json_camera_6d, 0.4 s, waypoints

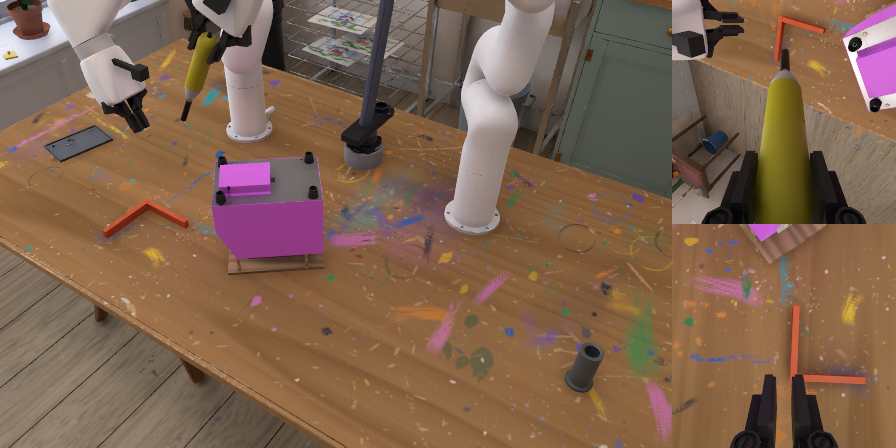R -425 -223 1303, 41 84 36, -51 53 -67, 10. L -223 -313 1061, -51 65 56, 80 60 3, 33. Camera 928, 1 -75 -66
{"right": {"position": [-0.425, -0.223, 1.303], "rotation": [0.756, -0.090, -0.648, -0.513, 0.534, -0.672], "gripper": 0.010}, "left": {"position": [-0.223, -0.313, 1.061], "rotation": [0.317, -0.464, 0.827, 0.802, 0.597, 0.028], "gripper": 0.033}}

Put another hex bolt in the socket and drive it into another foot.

{"right": {"position": [-0.492, -0.238, 1.370], "rotation": [0.880, 0.006, -0.475, -0.409, 0.516, -0.752], "gripper": 0.010}, "left": {"position": [-0.225, -0.317, 1.074], "rotation": [0.297, -0.410, 0.862, 0.935, 0.307, -0.176], "gripper": 0.000}}
